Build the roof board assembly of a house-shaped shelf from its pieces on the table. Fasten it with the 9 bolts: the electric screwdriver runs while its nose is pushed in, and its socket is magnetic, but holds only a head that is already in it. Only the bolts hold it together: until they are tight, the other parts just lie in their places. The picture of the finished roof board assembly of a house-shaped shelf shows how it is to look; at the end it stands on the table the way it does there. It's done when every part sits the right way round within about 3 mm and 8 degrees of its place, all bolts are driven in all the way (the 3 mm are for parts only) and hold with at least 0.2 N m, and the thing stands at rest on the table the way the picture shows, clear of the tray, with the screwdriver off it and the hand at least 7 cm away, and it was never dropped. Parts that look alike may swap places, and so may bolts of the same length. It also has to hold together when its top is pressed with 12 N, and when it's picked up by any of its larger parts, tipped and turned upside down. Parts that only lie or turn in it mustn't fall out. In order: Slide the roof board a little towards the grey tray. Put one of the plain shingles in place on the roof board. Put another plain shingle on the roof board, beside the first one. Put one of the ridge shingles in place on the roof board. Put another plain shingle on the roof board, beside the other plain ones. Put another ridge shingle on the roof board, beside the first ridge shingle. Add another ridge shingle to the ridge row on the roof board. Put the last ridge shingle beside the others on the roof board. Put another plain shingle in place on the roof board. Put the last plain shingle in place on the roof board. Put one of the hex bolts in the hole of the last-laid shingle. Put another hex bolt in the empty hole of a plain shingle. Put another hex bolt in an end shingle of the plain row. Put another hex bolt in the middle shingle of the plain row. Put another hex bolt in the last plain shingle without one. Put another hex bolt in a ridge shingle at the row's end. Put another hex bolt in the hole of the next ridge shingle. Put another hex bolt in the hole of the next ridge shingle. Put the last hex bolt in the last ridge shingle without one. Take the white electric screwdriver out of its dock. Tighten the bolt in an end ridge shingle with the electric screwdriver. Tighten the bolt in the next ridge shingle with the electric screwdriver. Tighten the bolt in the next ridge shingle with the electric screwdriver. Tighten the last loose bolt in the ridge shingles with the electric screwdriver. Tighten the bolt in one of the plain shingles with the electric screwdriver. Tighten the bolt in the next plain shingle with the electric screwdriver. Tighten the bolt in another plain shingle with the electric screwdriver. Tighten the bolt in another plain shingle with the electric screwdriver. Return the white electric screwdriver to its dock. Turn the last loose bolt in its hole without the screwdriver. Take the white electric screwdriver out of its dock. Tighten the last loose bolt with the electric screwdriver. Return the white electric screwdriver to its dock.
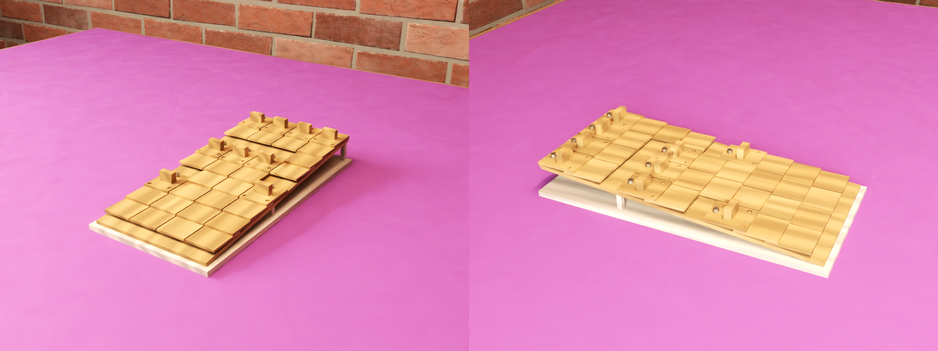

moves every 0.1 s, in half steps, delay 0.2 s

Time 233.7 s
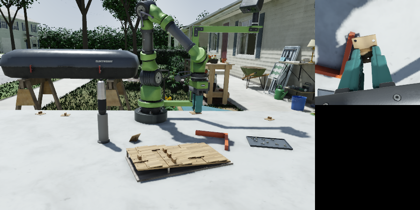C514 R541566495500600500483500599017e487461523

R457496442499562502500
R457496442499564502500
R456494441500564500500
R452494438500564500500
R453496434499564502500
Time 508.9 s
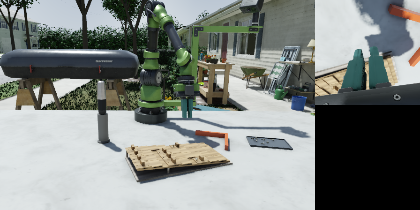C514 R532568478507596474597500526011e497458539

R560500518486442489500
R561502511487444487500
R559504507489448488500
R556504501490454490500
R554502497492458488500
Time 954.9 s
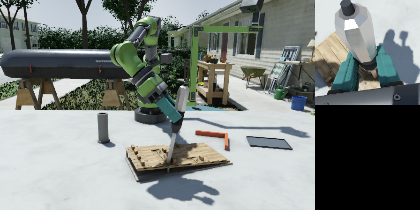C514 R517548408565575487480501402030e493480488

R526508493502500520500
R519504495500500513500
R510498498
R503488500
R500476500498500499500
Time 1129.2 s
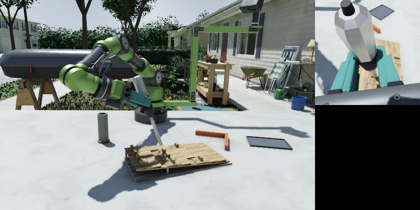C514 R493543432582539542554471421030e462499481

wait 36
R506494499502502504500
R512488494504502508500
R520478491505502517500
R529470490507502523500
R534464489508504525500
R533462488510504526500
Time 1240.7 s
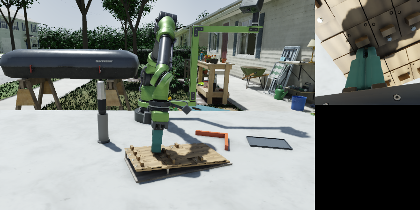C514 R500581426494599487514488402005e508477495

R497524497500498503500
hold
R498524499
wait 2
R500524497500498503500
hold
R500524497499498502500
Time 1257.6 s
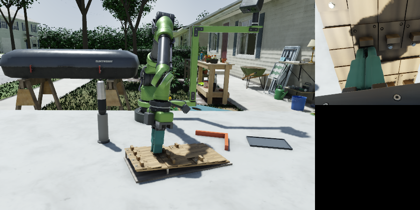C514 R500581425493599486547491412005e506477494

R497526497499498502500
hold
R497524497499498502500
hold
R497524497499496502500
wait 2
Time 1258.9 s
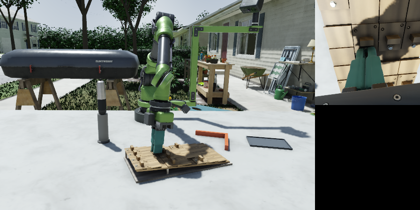C514 R500581425493599487550492414005e506477494

hold
R498524496499498504500
hold
R498526496499496502500
hold
hold
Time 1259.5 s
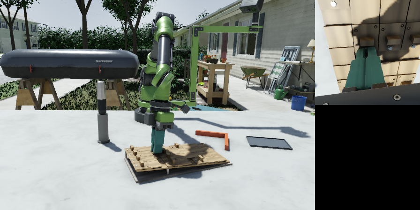C514 R500581425493599487551493414005e506477494

R497524497
R497524497497496503500
hold
hold
hold
hold
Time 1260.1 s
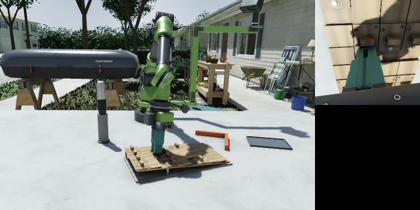C514 R500581425493599487552492415005e505477494

hold
hold
hold
hold
hold
hold
hold
hold
hold
R497524497500500503500
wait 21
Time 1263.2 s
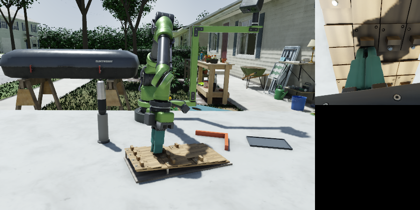C514 R500581425493599487553493415005e505477494

hold
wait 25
R497524497499498502500
hold
hold
R497524497497498503500
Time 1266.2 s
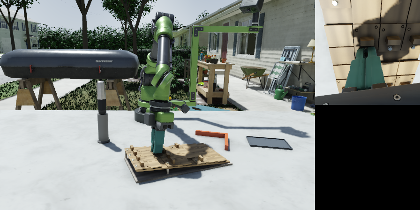C514 R500581425493599487553493416005e505477494

hold
hold
R498524496500496503500
hold
hold
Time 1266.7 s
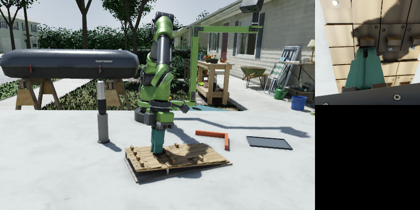C514 R500581425493599487554492416005e505477494

R500524497497498503500
R498524499
hold
R498524499499496502500
hold
hold
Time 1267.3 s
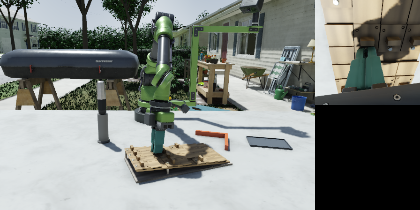C514 R500581425493599487555493417005e505477494

hold
R497524497500496503500
hold
hold
R497522497
hold
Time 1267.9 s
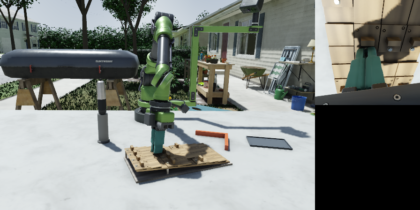C514 R501581425493599487556493418005e505477494

R497522497497496503500
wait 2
R497524497
R497524497500498503500
hold
R497524497499496504500
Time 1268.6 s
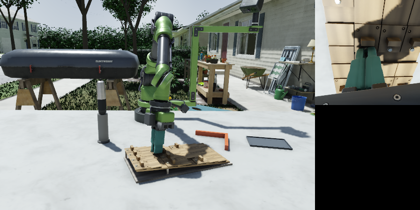C514 R501581425493599487557493418005e505477494

hold
hold
R496524499
R496524499499496502500
hold
R497524497
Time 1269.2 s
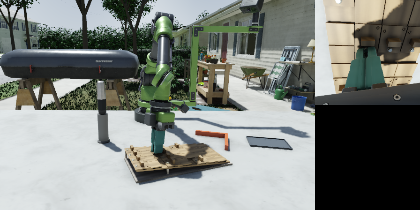C514 R501581425493599487559494419005e505477494

hold
R497524497499498504500
hold
R496524499
R497524497499498502500
hold
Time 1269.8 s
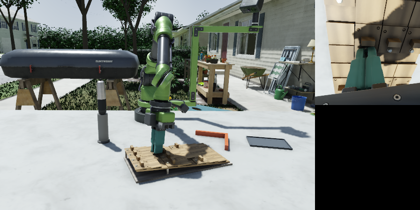C514 R501581425493599487560494420005e505477494

hold
R497524497499498502500
R498524499
R500524497
R500524497500498503500
hold
R500526497499496502500
hold
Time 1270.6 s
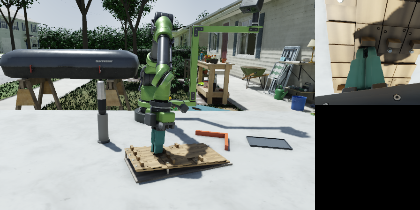C514 R501581425493599487561494421005e505477494

hold
hold
R501526498499498502500
R501524498
hold
R501526498499496502500
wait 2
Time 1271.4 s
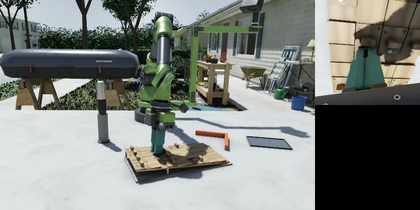C514 R501581425493599487563494422005e505477494

hold
hold
hold
R501526498499500502500
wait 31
R498524499
hold
R500524497499498502500
hold
hold
R498524499499498502500
hold
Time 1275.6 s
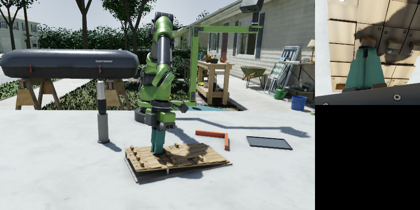C514 R501581425493599487564495424005e505477494

R498524499499498502500
hold
R498524499499496502500
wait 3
R497524497499498502500
hold
R498524499500498503500
hold
R498524499499496502500
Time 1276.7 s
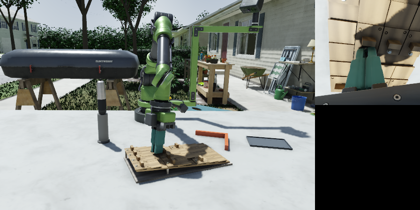C514 R501581425493599487566495425005e504477494

R497524497
hold
hold
hold
R500524497500498503500
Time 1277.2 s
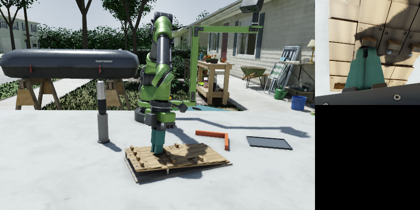C514 R501581425493599487567495426005e504477494

hold
R498524499497498503500
hold
R498524499499498502500
hold
R498524499499498502500
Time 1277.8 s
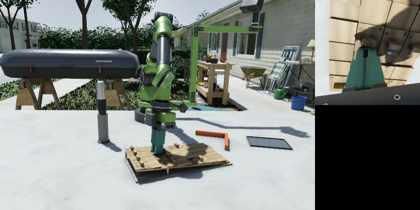C514 R501581425493599487568495427005e504477494

R498524499499496502500
R497524497
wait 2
R498524499500498503500
hold
R498524499499498502500
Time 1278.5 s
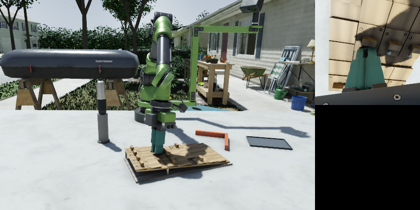C514 R501581425493599487569495428005e504477494

hold
R500524497499498502500
hold
R500524497499496502500
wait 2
R498524499499498502500
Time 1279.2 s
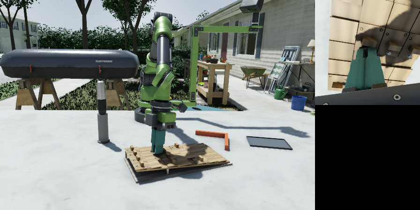C514 R501581424493599487570496429005e504477494

hold
R498524499499498502500
hold
R498526499500496503500
hold
hold
R498526499499498502500
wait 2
R498526499499496502500
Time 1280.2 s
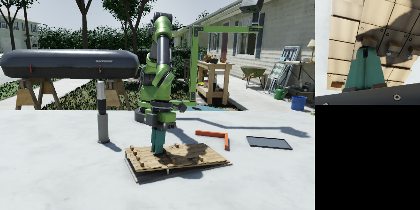C514 R501581424493599487572496430005e504477494

hold
hold
hold
R497524500
hold
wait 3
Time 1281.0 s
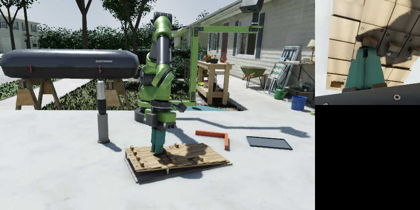C514 R501581424493599487573496431005e503477494

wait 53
R497520500
R497516500
R497512500
R499506502
R499502502
R500498503500500503515
R500498503502500501505
R500498500500498500500
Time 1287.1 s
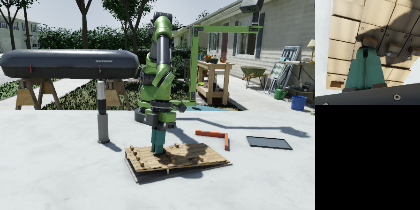C514 R501581424493599486573496432005e504477494

hold
hold
hold
hold
R500498500
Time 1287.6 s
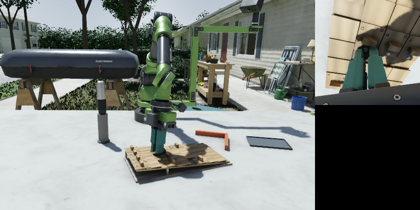C514 R501581425492599486573496432009e504476494

R500498500500506500500
R499498502498518499500
R499500502498530496500
R499500502497534495500
R497500503497534495500
R499500504498532496500
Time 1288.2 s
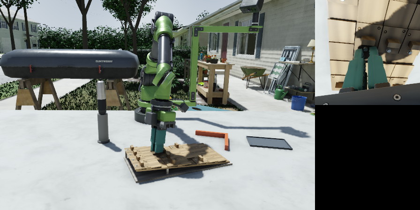C514 R501580425492599487562494422009e505476494

R497502503498532496500
R497502503498532496500
R500500503497534495500
R500500503497534495500
R499500502498532496500
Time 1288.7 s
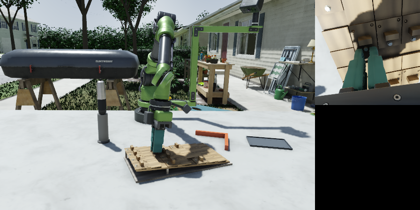C514 R500581426492599487535490407009e507476495

R500502503498532496500
R500502503497532495500
R500500503497532495500
R500500503498532496500
R502500504498532496500
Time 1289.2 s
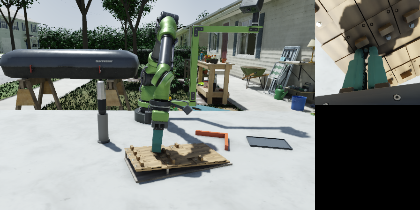C514 R500581426493599486504487401009e509477496

R500500503497528497500
R499500502498514499500
hold
R500502500500500500500
hold
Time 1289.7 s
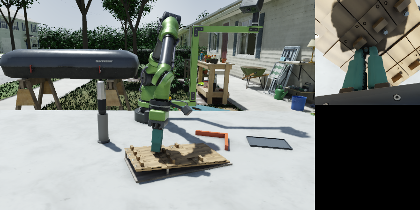C514 R500581427492599486482485403009e512477496

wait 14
R500500500500500500491
hold
hold
hold
hold
hold
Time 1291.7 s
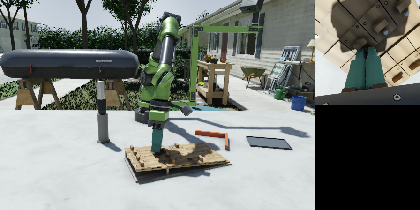C514 R500581427492599486482485403005e512477496

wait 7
R500502500
R501506498
R500508497
R498510499
R497514497
R497516497
R497518497
R497520497
R497522497
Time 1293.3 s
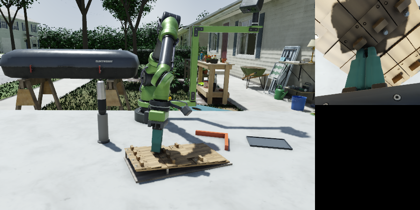C514 R500581427493599486482485403005e511477496

R497524497
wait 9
R497526497
R497526497500498503500
hold
R494524498
hold
R497524497
R497524497500498503500
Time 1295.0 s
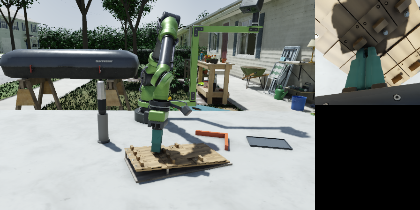C514 R500581427493599486483485403005e511477496

hold
hold
R497526497
R497526497500498503500
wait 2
R497526497500498503500
hold
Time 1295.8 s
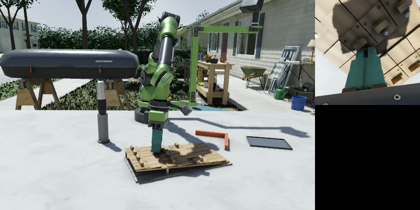C514 R500581427493599486484485402005e511477496

hold
R497524497500498503500
hold
hold
R497524497500498503500
hold
hold
R497524497500498503500
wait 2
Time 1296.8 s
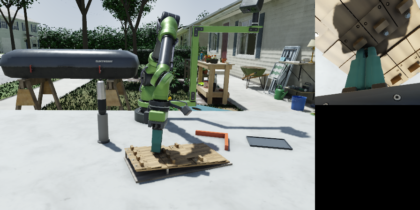C514 R500581427493599486486485402005e511477496

R497524497500498503500
hold
hold
hold
R497524497500498503500
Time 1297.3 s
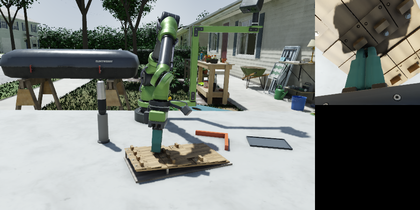C514 R500581427493599486487486402005e510477496

hold
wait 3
R497524497500498503500
hold
hold
hold
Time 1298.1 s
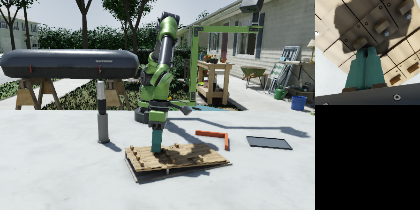C514 R500581427494599486488486402005e510477496

hold
R497524497499498504500
hold
R498524496500498503500
R500524497
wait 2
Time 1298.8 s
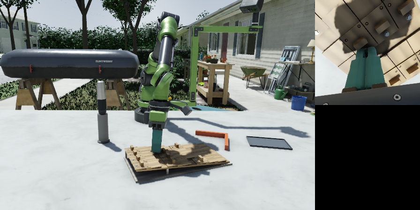C514 R500581427493599487490486402005e510477496

R500526497500498503500
hold
R498526499
R498526499500498503500
hold
R498526499500498503500
hold
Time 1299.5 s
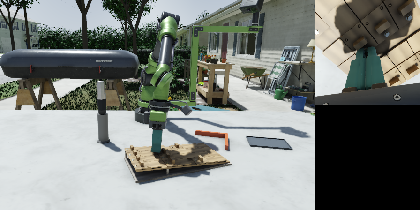C514 R500581427493599486491486401005e510477496

hold
R498526499500498503500
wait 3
R497526497500498503500
hold
hold
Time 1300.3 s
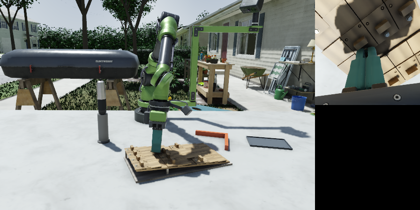C514 R500581427493599486492486401005e510477496

hold
R497526497500498503500
hold
R497524497
hold
R497524497500498503500
hold
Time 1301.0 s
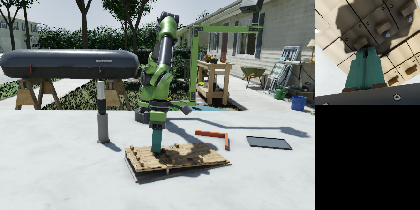C514 R500581427494599486494486401005e510477496

hold
R498524499
R498524499499498504500
hold
hold
hold
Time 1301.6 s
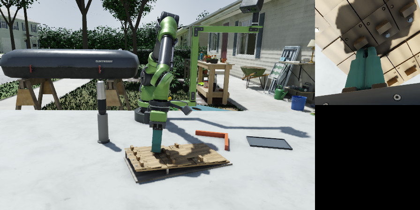C514 R500581427493599486495486401005e510477496

hold
R498524499500498503500
hold
hold
hold
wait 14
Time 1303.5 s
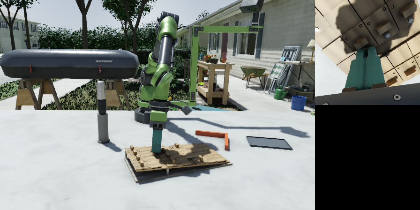C514 R500581427493599486497485401005e510477496

hold
hold
R498524499502498504500
hold
hold
hold
R498524499500498503500
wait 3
